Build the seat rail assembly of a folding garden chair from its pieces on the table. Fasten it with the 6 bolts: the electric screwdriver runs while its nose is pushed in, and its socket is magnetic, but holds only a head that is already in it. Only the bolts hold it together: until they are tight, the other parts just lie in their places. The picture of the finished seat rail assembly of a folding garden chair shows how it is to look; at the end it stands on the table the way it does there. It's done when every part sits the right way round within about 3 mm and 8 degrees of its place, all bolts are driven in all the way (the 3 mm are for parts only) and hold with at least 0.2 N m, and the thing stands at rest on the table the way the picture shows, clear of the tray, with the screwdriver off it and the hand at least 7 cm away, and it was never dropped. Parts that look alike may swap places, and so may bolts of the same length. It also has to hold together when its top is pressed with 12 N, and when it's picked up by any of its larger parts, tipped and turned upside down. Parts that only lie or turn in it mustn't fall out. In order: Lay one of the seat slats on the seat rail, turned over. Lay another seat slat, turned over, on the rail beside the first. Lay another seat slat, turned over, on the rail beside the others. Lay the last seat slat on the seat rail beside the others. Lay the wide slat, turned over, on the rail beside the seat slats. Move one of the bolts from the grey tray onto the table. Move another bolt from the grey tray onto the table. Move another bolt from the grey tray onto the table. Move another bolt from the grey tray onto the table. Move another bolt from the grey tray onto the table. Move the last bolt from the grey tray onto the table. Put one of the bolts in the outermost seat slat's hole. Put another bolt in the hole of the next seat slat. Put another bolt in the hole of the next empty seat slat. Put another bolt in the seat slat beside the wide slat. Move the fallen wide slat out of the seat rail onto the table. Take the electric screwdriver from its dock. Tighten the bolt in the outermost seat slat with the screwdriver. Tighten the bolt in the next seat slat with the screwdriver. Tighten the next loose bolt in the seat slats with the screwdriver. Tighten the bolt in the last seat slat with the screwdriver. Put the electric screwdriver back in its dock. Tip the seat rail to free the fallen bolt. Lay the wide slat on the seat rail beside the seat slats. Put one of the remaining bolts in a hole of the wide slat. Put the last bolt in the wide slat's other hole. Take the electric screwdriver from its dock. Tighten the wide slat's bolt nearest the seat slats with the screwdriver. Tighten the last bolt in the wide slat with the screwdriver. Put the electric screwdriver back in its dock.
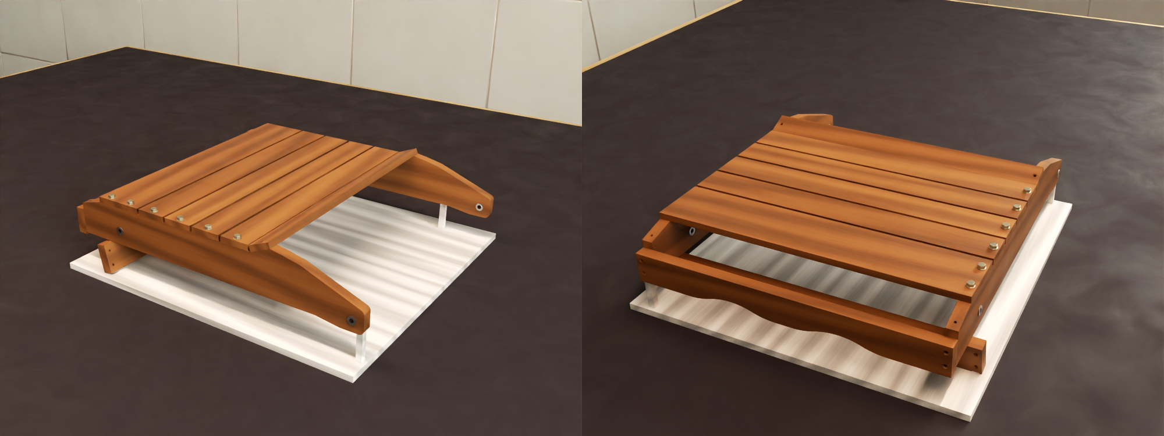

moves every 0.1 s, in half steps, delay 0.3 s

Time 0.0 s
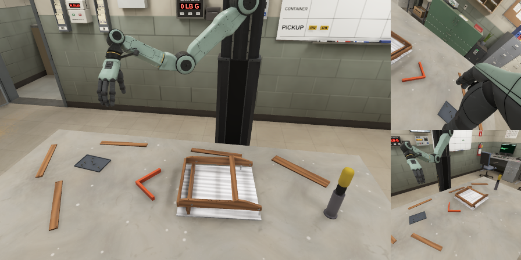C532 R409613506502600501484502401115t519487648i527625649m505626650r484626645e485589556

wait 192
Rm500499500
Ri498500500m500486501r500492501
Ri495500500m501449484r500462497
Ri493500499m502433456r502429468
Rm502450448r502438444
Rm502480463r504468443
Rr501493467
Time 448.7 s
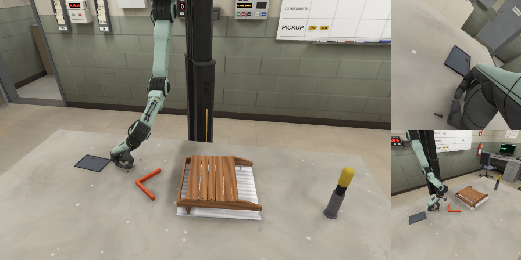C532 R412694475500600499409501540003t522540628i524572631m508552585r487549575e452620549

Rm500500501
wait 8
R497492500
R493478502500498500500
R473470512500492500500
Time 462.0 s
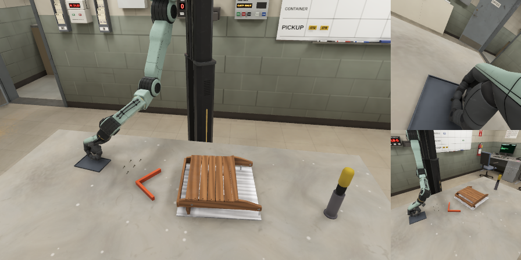C532 R369693492487599492418494557000t522547629i525564631m508552589r487549580e438623558

R500496500m500500496r500500497
R500488500m500500496r500500497
R500480500m500500496r500501497
R500478500i500496498m500500496r500501497
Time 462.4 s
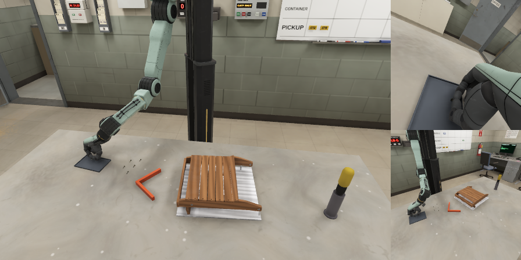C532 R369693492487599492418494557000t522548629i526563631m508552586r487549576e438623558

R500482500m500501497
Rr500501498
Rm500501499
hold
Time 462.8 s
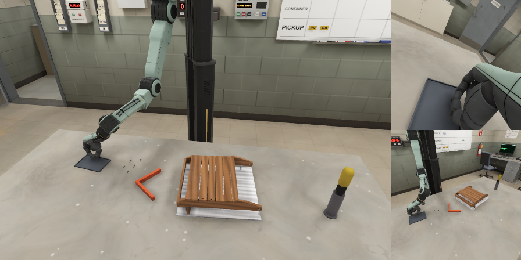C532 R369690492487599491418494557000t522548629i526563631m508552581r487549572e438623559

hold
R500498500
hold
hold
hold
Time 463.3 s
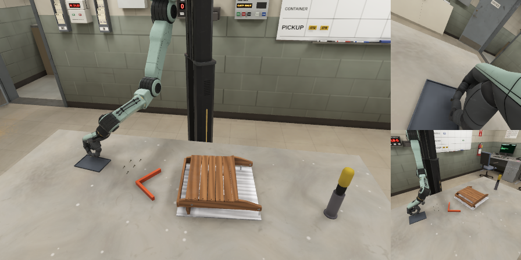C532 R369689492487599492418494557000t522548629i525562631m508554578r487550569e438623559

R500500500500498500500
R503496500502492494500
R507490501508484486500
R516482500513472477500
R522480497518462468500
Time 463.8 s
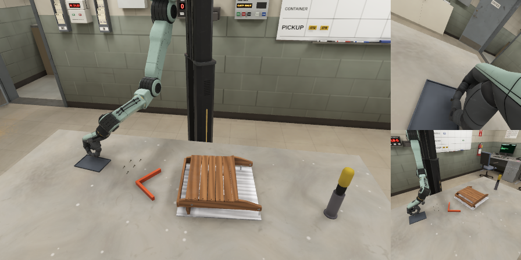C532 R369689492487599492418494557000t522548629i525562631m508554578r487550569e438623559

R527480498519452464500
R528482497517446463500
R530488498516442464500
R532492498513440464500
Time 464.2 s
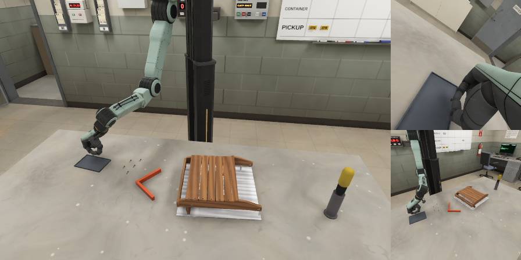C532 R372686492501600498409502542000t522548629i525562631m508554578r487550569e437623560

R534498499509438466500
R531500499506438467500
R534502499506438467500
R535502497503438467500
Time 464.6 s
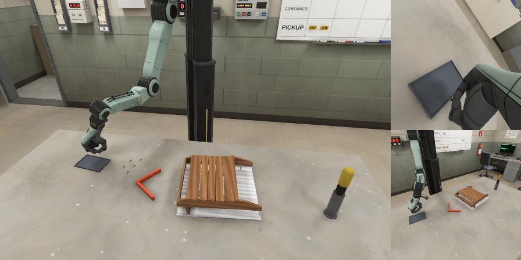C532 R379682493526595517403526503000t522548629i525562631m508554578r487550569e435623560

R535502497502438468500
R535500497500438472500
R537500499496436473500
R539500503492434475500t500504498
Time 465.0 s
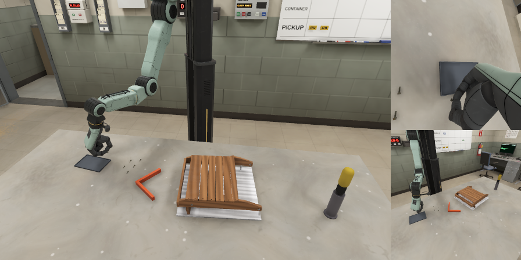C532 R388682493536584540426552457000t522548629i525562631m508554578r487550569e432622560

R540500504486436479500
R540500504479438481500
R539500506477436481500
R539500506477436481500
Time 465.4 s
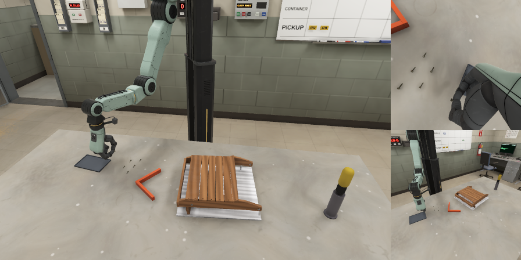C532 R396682494528579555468562428000t522548629i525562631m508554578r487550569e431621559

R536498506477438481500
R536500506477438481500
R538504507475438483500
R538506507473438486500
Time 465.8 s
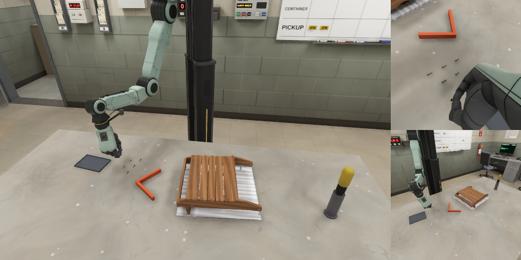C532 R403682494514584552510551415000t522548629i525562631m508554578r487550569e433624564

R537512509467440487500
R535520510466444488500
R531524509466450491500
R527526508468458492500
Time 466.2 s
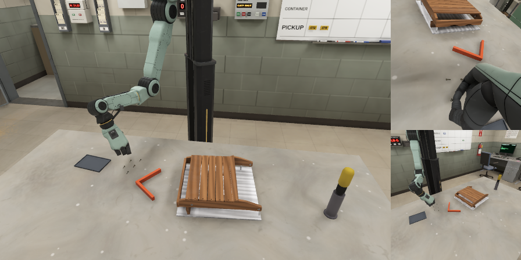C532 R411682494501593536561528426000t522548629i525562631m508554578r487550569e435626567

R519530508474468494500
R512532507483478496500
R506526502
R502520501498498499500
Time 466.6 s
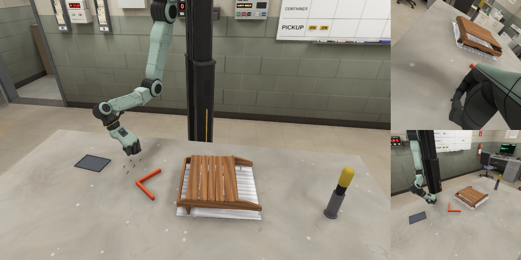C532 R418687495499599513585508448000t522548629i525562631m508554578r487550569e438629573

hold
hold
hold
hold
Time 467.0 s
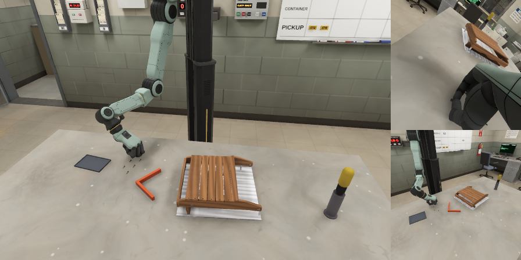C532 R420693495500600502592501460000t522548629i525562631m508554578r487550569e438629574

Rt501503498i501497498
Rt500501499i500499499
Rt500499500i500501500
hold
Rt500499500i500501500
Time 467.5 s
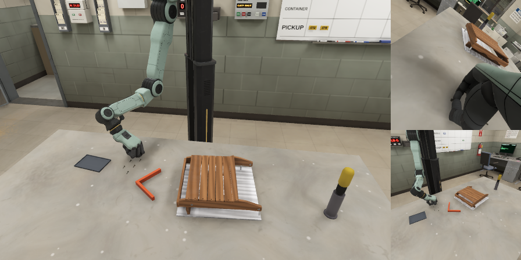C532 R420694495500600502592501460000t522548629i525562631m508554578r487550569e438629574

Rt500498500i500501500
Rt500496500i499505500m500500502r500499504
Rt501493500i499508500r500499506
Ri499508500m500499508r500499507
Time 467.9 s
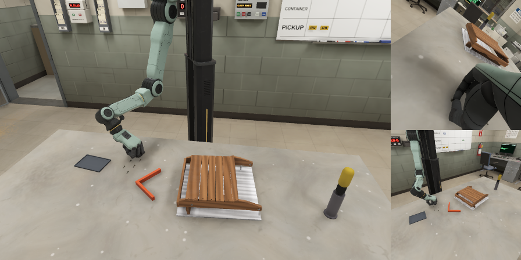C532 R420694495500600502592501460000t522547629i525564631m508554578r487550569e438630574

Rt500497500r500499506
Rm500500507
Rm500500503
Rm500500503r500500501
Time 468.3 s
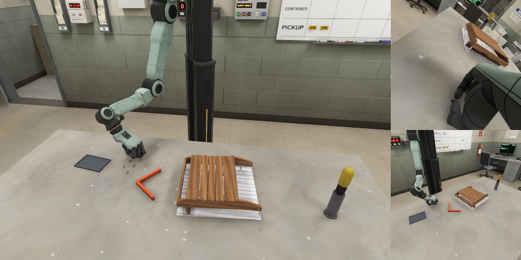C532 R420694495500600502592501460003t522540629i524572631m508553583r487549576e438630574

hold
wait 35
R498494499
R498480496
R496462486497500500500
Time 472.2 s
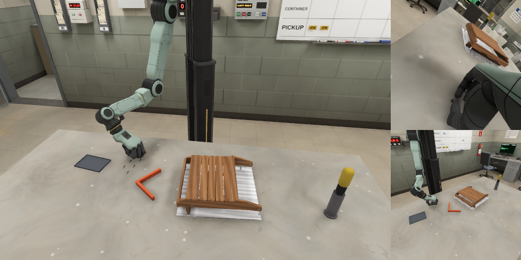C532 R420694495500600502592501460004t522540629i524573631m508552589r487548579e438630574

R488446470492500501500
R483436458489500501500
R479430450488502503500
R480428448488502503500
